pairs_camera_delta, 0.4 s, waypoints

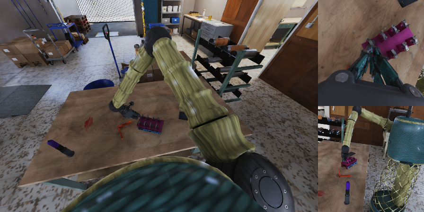R -188 88 906, 47 38 80, 51 62 -60, 6. Base. Head -27 47. Camera 1614, 0 -68 -73

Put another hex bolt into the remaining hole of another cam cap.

position x=+8 y=+1 z=+7 rotation rx=-0.1 ry=-0.2 rz=+0.1 grip=-2 | base forward=+0 left=+0 turn_left=+0.0
